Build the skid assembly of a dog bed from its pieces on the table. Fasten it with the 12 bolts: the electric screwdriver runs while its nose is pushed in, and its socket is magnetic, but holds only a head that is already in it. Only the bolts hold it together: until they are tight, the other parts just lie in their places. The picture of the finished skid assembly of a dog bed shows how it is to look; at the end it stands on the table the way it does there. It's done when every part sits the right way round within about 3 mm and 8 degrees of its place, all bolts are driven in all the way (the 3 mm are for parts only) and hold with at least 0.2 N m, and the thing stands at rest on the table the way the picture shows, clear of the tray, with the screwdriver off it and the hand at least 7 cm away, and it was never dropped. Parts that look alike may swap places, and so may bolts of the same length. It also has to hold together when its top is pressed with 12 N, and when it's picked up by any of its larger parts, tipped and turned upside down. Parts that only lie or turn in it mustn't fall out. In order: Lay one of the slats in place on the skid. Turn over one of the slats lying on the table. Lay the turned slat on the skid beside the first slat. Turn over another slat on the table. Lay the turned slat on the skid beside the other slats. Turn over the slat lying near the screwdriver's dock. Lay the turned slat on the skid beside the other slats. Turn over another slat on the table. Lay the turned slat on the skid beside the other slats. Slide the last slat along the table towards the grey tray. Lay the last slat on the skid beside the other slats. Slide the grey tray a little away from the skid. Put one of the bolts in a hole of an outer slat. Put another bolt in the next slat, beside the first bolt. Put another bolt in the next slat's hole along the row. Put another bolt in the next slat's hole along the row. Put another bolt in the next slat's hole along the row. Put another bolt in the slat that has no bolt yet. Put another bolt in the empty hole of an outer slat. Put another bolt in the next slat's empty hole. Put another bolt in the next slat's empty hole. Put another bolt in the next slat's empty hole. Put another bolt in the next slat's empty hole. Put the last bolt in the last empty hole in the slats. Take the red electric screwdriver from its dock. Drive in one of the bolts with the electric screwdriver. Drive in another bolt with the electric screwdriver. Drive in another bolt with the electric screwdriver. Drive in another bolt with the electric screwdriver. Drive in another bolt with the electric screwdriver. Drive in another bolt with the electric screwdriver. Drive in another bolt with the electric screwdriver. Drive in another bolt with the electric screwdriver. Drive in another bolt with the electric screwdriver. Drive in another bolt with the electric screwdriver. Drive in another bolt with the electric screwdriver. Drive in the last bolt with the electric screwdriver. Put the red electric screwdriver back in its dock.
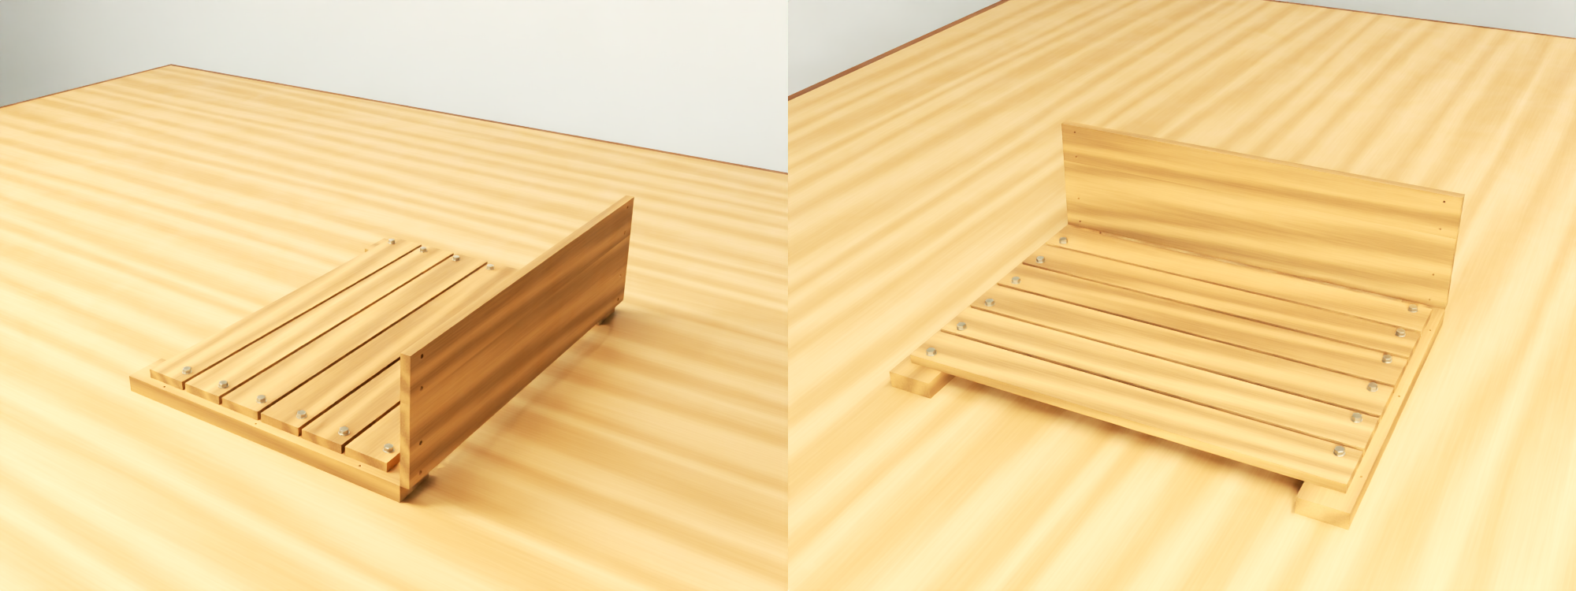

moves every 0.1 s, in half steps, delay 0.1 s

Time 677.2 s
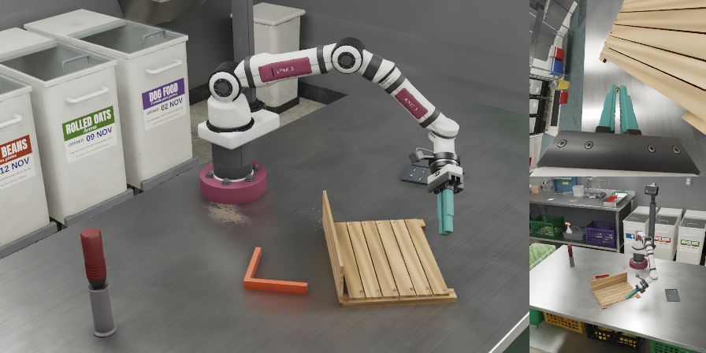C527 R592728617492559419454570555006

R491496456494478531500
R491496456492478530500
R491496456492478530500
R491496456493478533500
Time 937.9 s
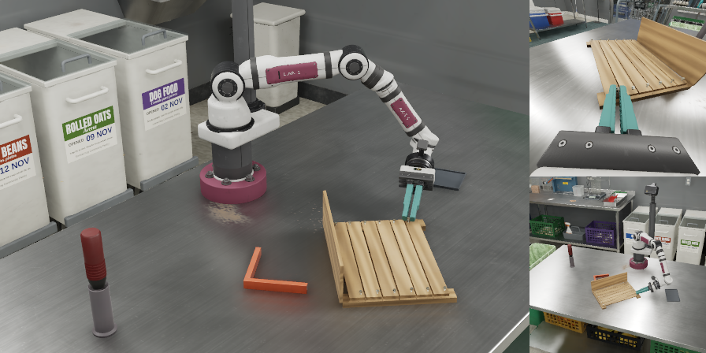C527 R575734645473537411404500529006

hold
hold
hold
hold
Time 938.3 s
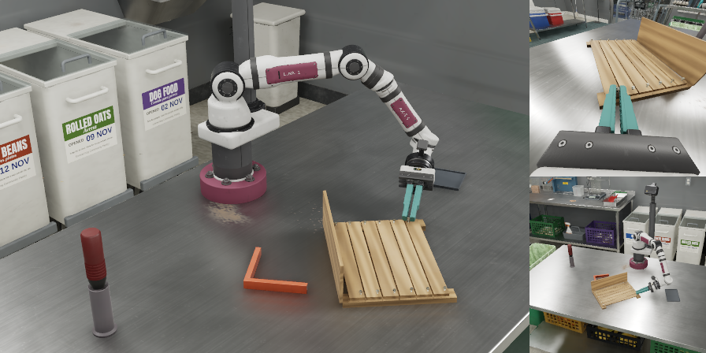C527 R575734645473537411404500529006

hold
hold
hold
hold
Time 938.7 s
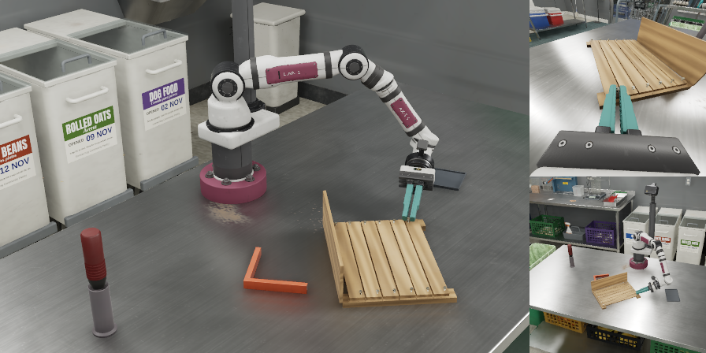C527 R575734645473537411404500529006

hold
hold
hold
hold
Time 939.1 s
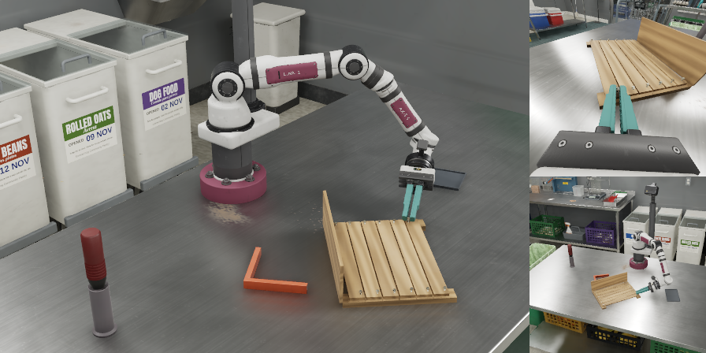C527 R575734645473537411404500529006

hold
hold
hold
hold
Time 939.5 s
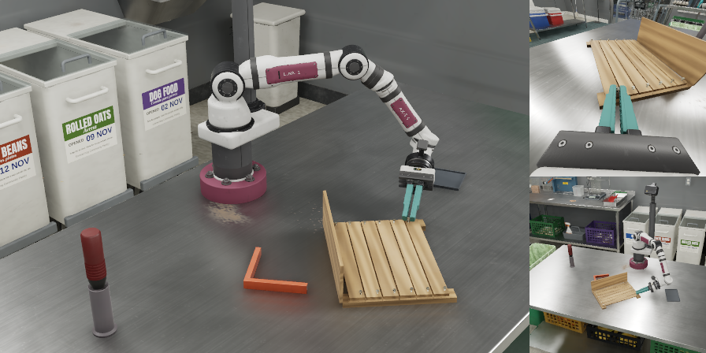C527 R575734645473537411404500529006

hold
hold
hold
hold
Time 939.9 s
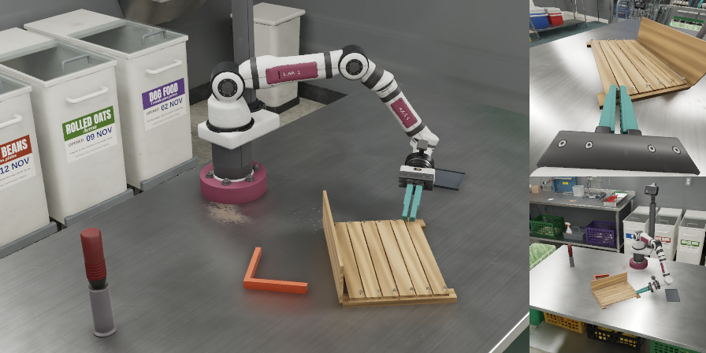C527 R575734645473537411404500529006

hold
hold
hold
hold
hold
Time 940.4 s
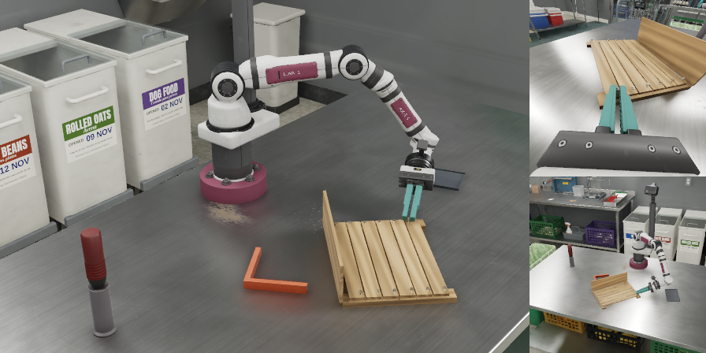C527 R575734645473537411404500529006

hold
hold
hold
hold
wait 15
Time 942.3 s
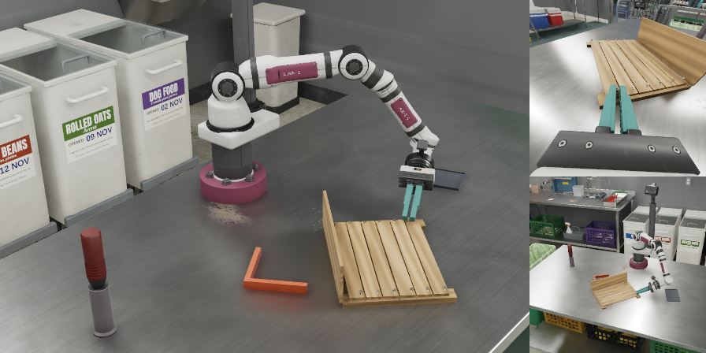C527 R575734645473537411404500529006

hold
hold
hold
hold
hold
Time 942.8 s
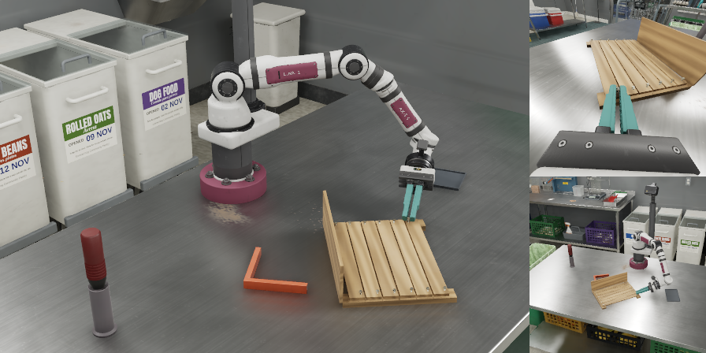C527 R575734645473537411404500529006

R500500500500500500514
R500500500500500500504
R500500500500500500540
R502486505500500500540
R502466513500502500540
R485444506505508498540
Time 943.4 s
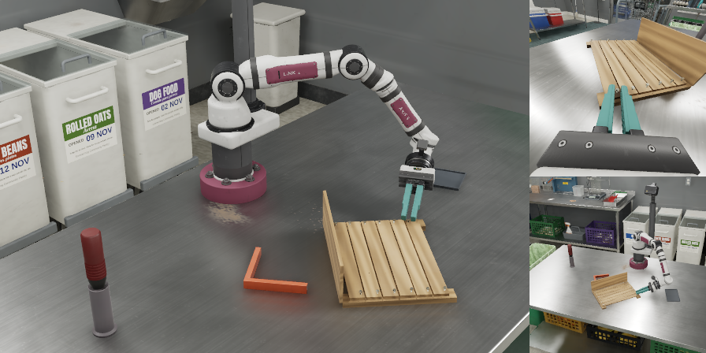C527 R575733646473537411404500529017

R460430489510516499529
R433434471513524498500
R418450463515530497500
R411464459516536495500
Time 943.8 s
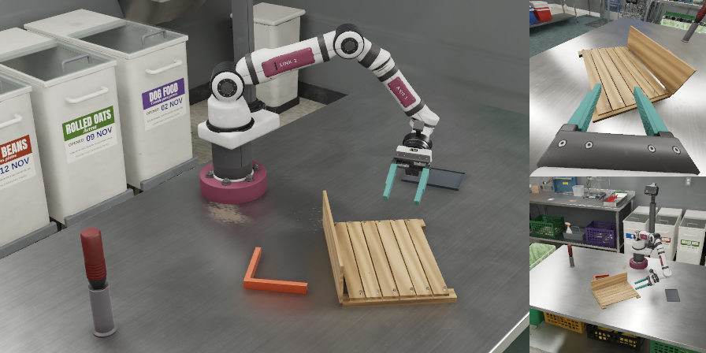C527 R568720644465542416407499538060

R410472460517538494500
R413480462516538493500
R419482464512536491500
R425484467511536488500
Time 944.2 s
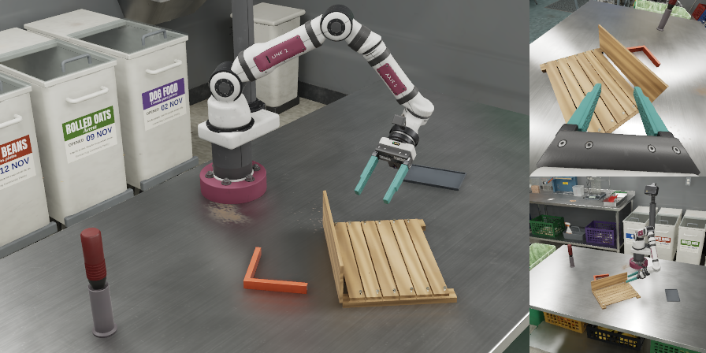C527 R550714636449554433419497559060

R428484468512538486500
R433486471511536485500
R435486472508536486500
R439486474506536485500
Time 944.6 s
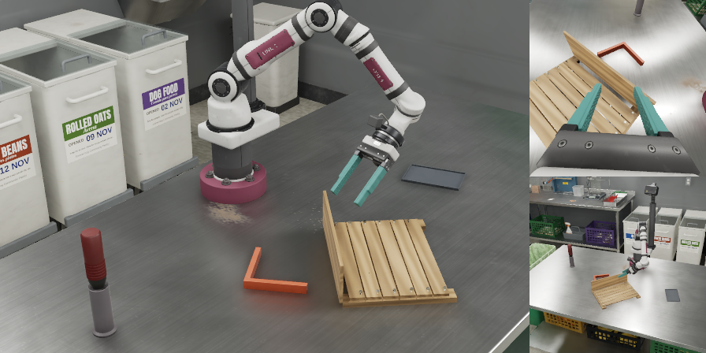C527 R537711631441563450435499576060

R443486475505536482500
R448486475504534481500
R449486476504534481500
R451486477504534481500
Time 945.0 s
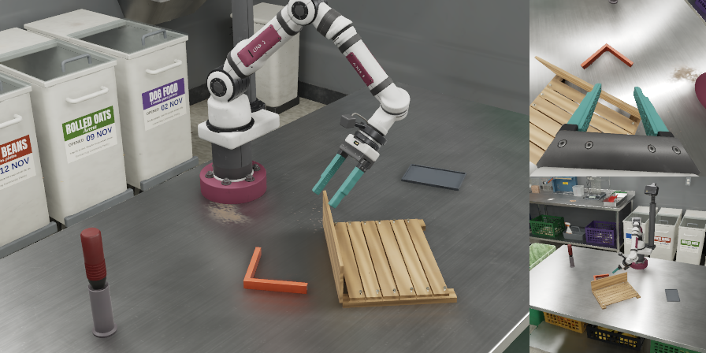C527 R524708625440574471458502591060

R450486474501534482500
R450486474498534483500
R449486473498534483500
R446488474498534483500
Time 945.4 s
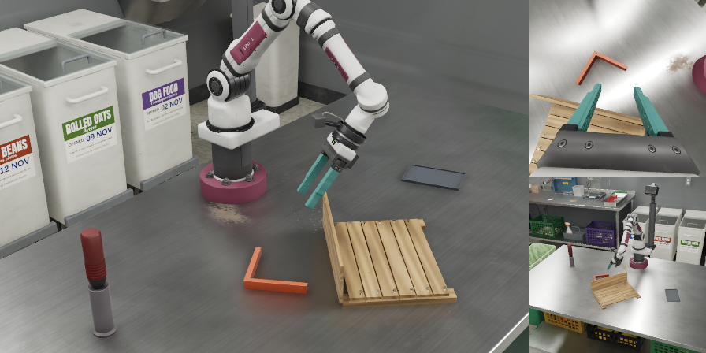C527 R515705620444582485479504598060

R445488476498534483500
R442488476495536484500
R442486476494536485500
R442488476494534485500
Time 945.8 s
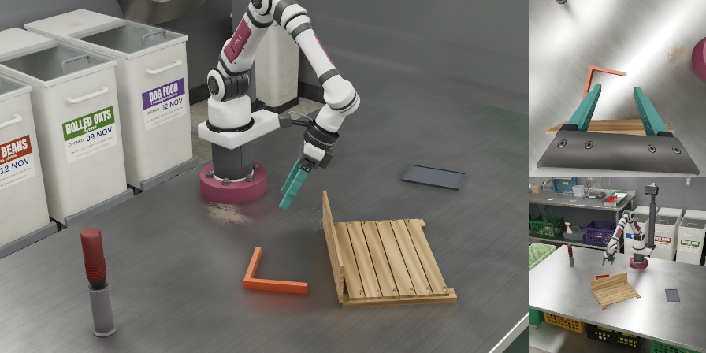C527 R503703614455589498509507599060

R442488476494534485500
R442488476493534484500
R443488475490534485500
R443488475490534485500
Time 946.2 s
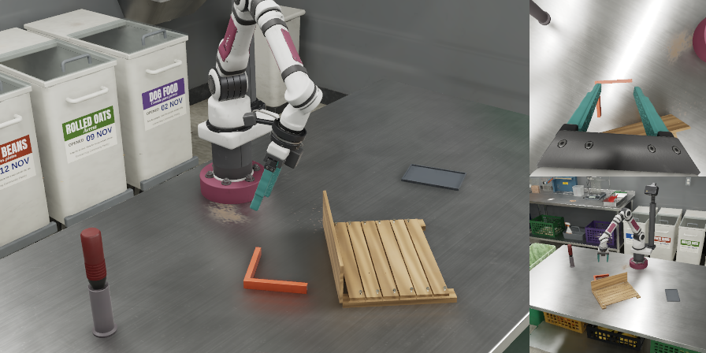C527 R491700609466594504535508593060

R444486473490534485500
R442484472489534487500
R442484469487532486500
R443486467485532487500
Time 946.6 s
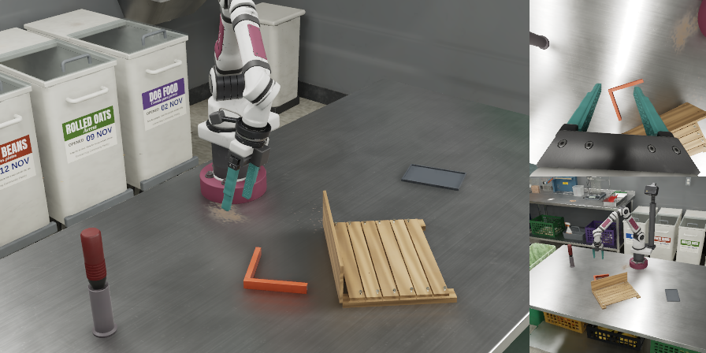C527 R481697603477597505555509583060

R443484467485532487500
R442482465485532487500
R438482463485532487500
R438482460482532487500
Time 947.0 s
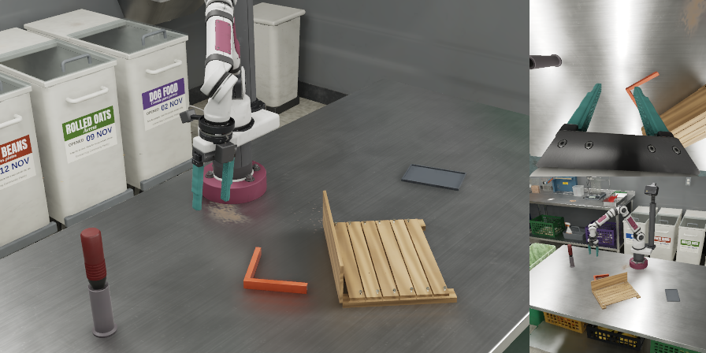C527 R467693595490599498576509564060

R436482459481532489500
R434482458479532488500
R431480459479532488500
R428478457478530490500
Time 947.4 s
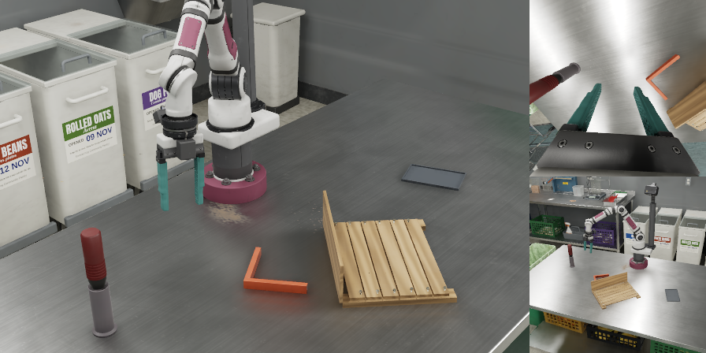C527 R455690587497599488588508546060

R426478456478530490500
R424478455476530489500
R421478453475530491500
R418478454474530492500
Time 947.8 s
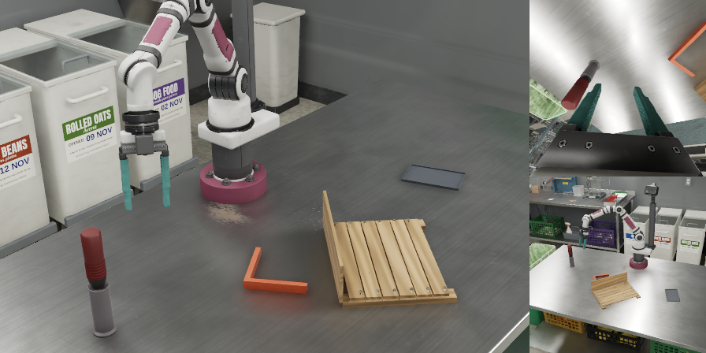C527 R438685577502596471598504521060

R416482453474528492500
R428502452478522494500
R448528454486516497500
R471540463491510500500
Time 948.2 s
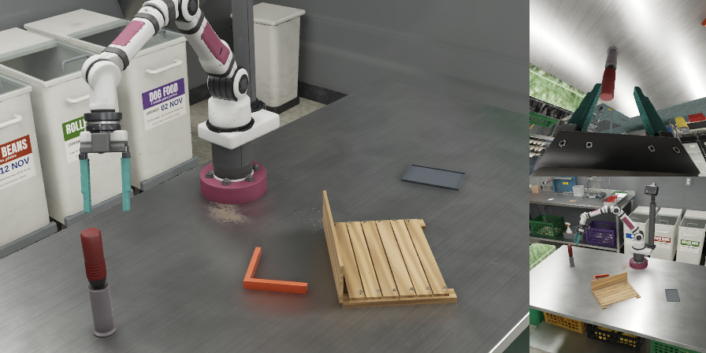C527 R421682567501590456600500502060

R488540473
R498528483
hold
hold
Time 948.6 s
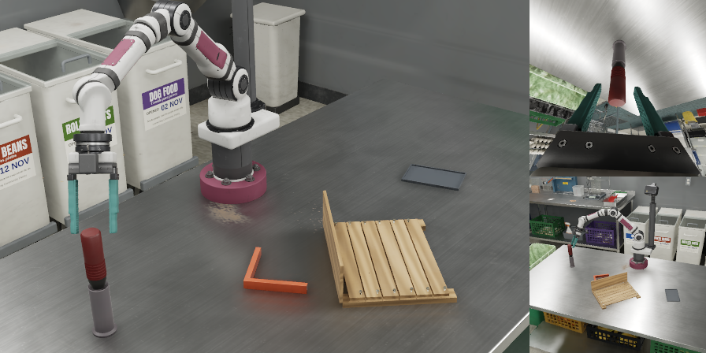C527 R417689561499588453600499497060

hold
hold
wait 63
R500502500
R500510496
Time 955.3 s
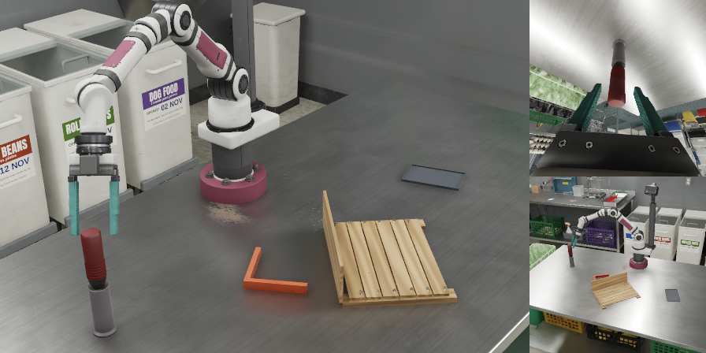C527 R417689561499588452600500497060

R499520490
R498534483
R499544477
R500548475
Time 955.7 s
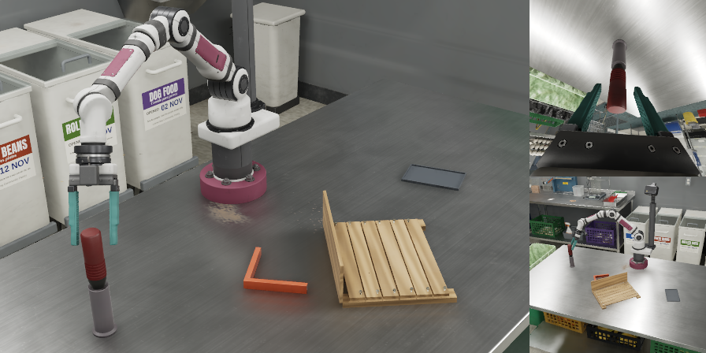C527 R417694558499588453600500497060

R499546477
R499538481
R500526484500500500460
R500514491500500500460
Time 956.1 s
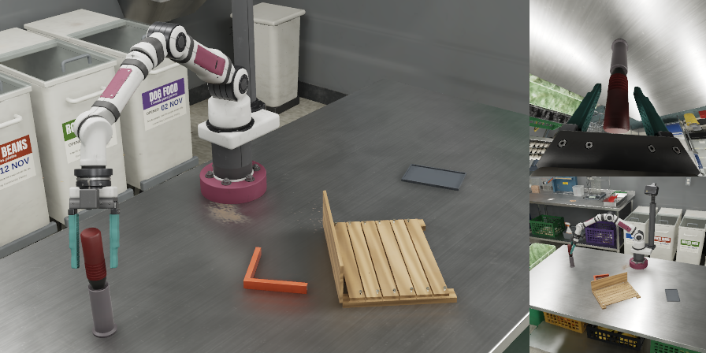C527 R417703554499588453600500497060

R499506497499500502460
R500500500499500502460
R500500500500500500462
hold
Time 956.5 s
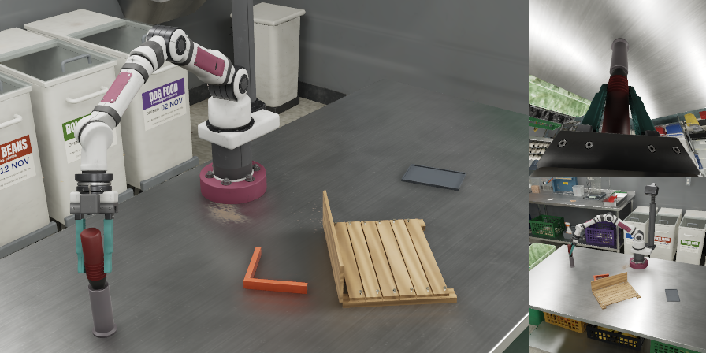C527 R417705553499588453600500497037

hold
hold
hold
hold
hold
hold
hold
hold
hold
hold
hold
hold
hold
R500500500
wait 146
R500498500
R500492500
R500484500
R500470500
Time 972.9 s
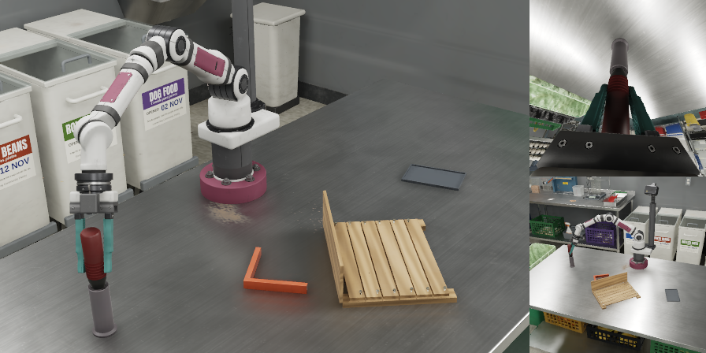C527 R417704553499588453600500497037

R500456500
R502442501
R500432500
R500424500
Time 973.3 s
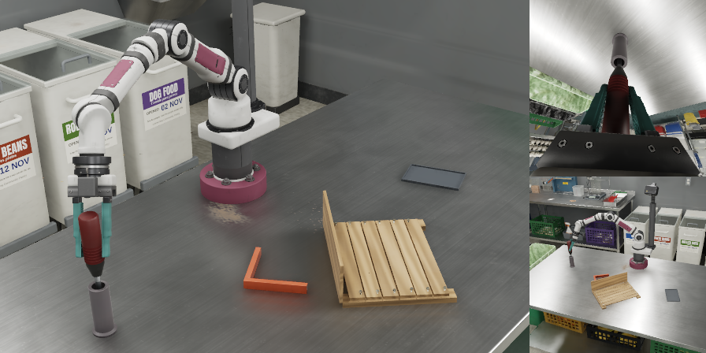C527 R417694553499588453600500497037

R498414499
R500404500
R503400499
R509396496
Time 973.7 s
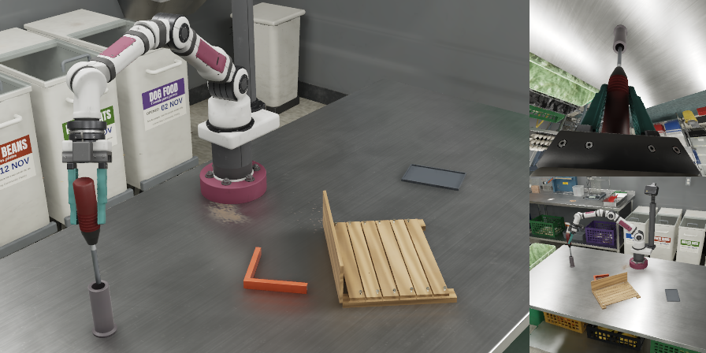C527 R417676553499588453600500497037

R529408498498498499500
R564440502500496500500
R592470504500496500500
R605490509500496500500
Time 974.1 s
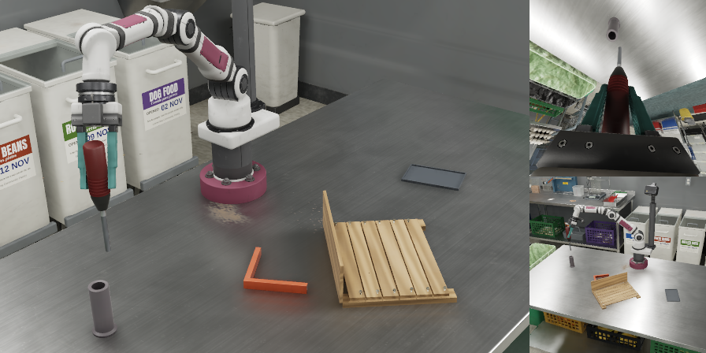C527 R426661553499588453600500499037

R606498516
R606502521501496498500
R606504521501494498500
R608504520501494498500
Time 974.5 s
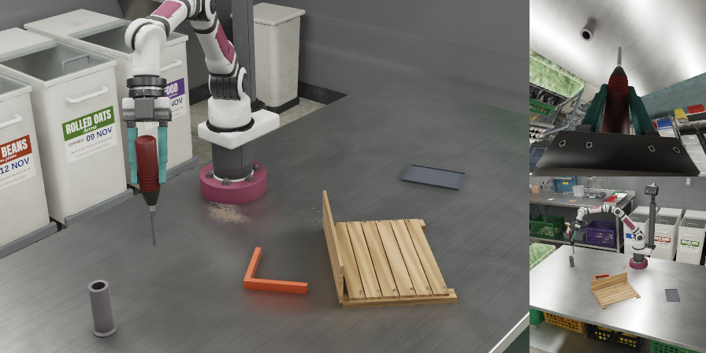C527 R448661556500588453600500501037

R607504517501494498500
R607502517
R605502518501496498500
R606502516501494498500
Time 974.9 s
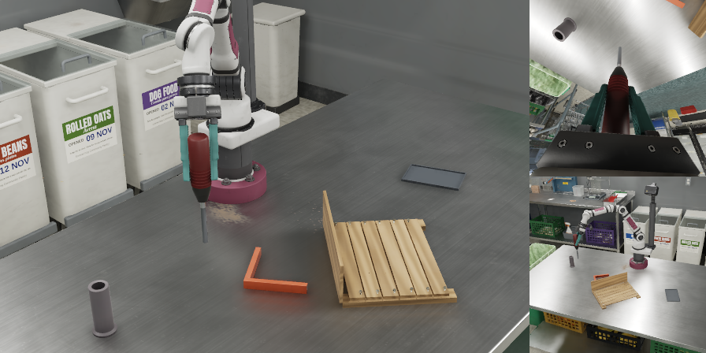C527 R471662560502588453600500504037

R607504517501494498500
R608504515501494498500
R608502515500494500500
R608500515500494500500
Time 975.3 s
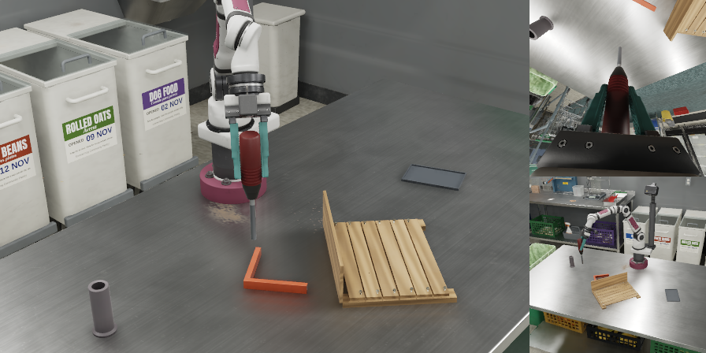C527 R493663564504589454600500508037

R607500517499494497500
R607502517
R607504517499496497500
R606506516500494500500
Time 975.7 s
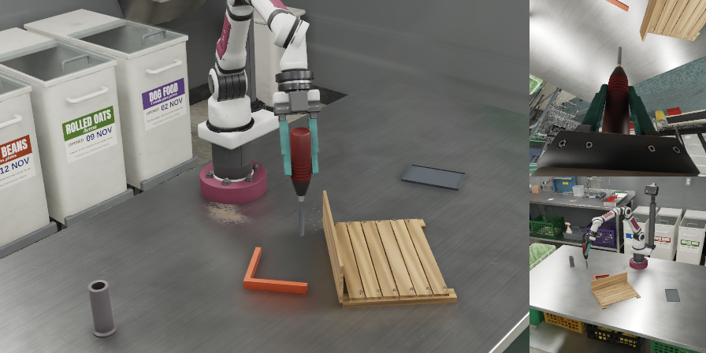C527 R516663567505588453599500511037

R601516516500494500500
R592536513
R576556511499496497500
R557574509
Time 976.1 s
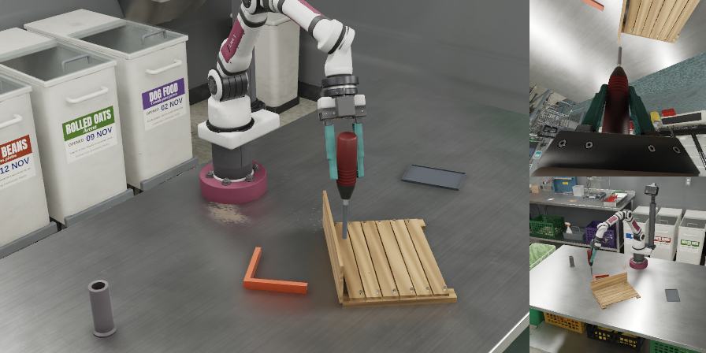C527 R536669571506588453599500513037

R535578506
R519568504
R508548502
R502522501
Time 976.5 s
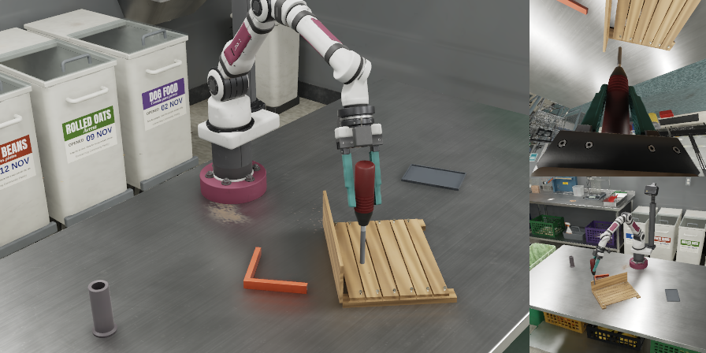C527 R543684572507588453599500515037

hold
hold
hold
hold
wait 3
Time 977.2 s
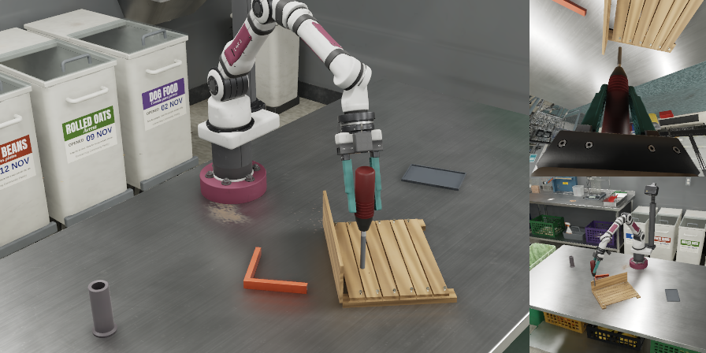C527 R543686572507588454599500515037

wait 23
R499500502
R499510502
R500520500
R500534500
R500542500
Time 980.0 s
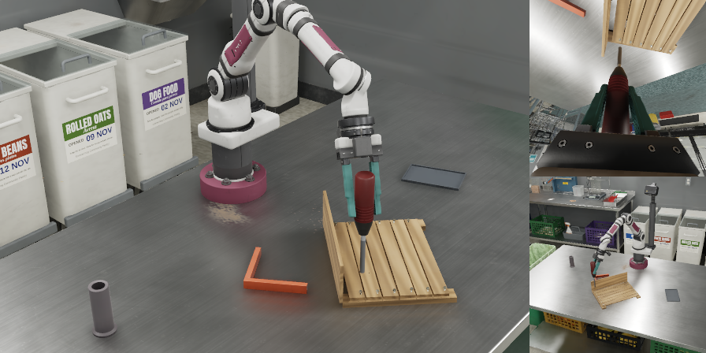C527 R543689572507588453599500515037

R500538500
R499530502
R499514502
hold
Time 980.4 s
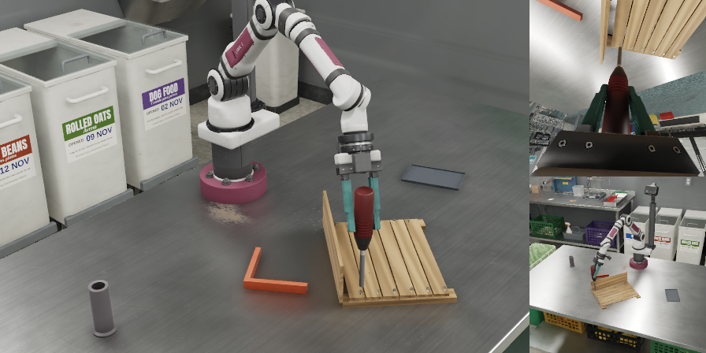C527 R543697572507588453599500515037

hold
hold
R500498500
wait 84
R499500502
R499504502
R499504502
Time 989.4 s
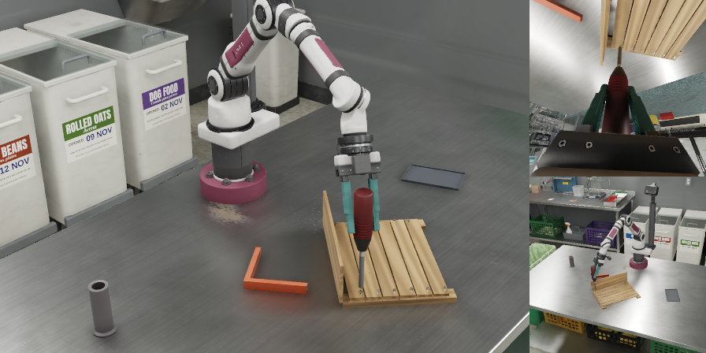C527 R542697572507588453599500515037

R500504500
R500504500
R500506500
R499506502
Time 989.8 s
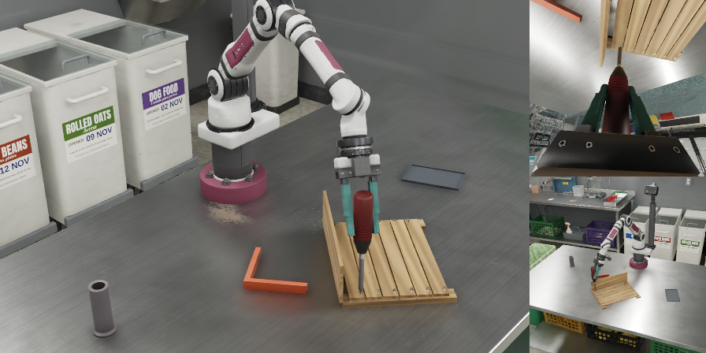C527 R542699572507588453599500515037

R500506500
R500506500
R500506500
R500508500
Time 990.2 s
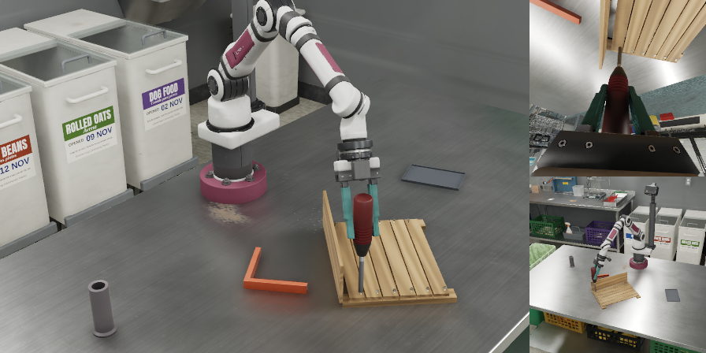C527 R542700572507588454599500515037

R500512500
R500510500
R500508500
R500508500
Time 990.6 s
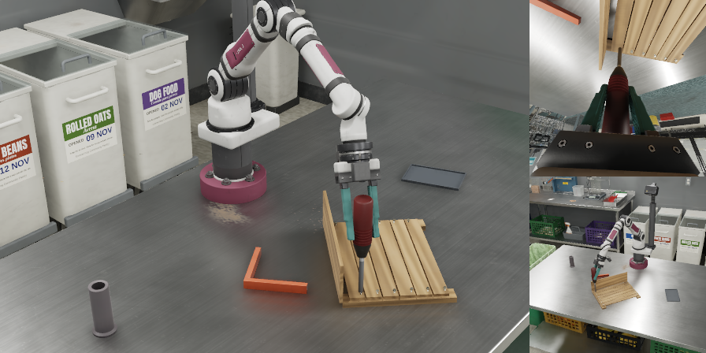C527 R542701572507588454599500515037

hold
R500508500
hold
R500508500
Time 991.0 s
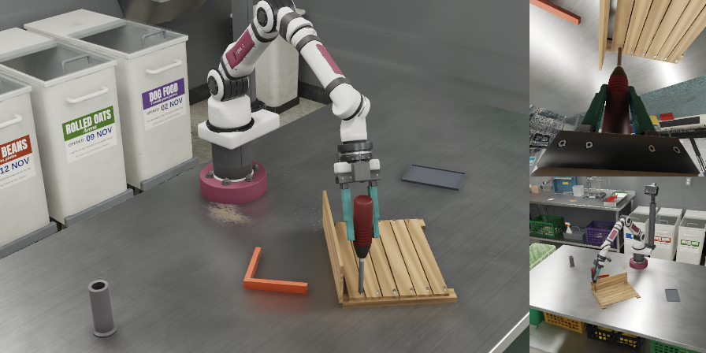C527 R542701572507588454599500515037

hold
hold
R500508500
hold
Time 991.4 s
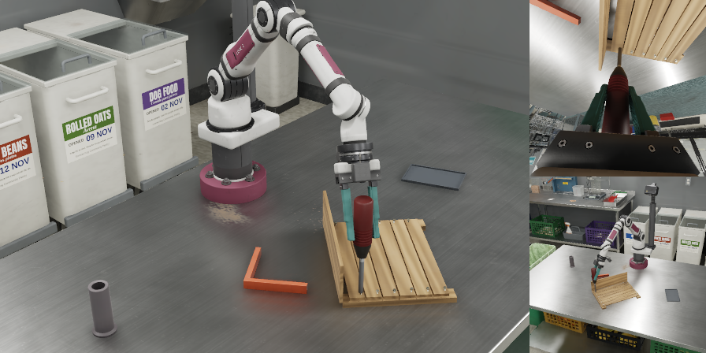C527 R542701572507588453599500515037

hold
R498508499
hold
hold
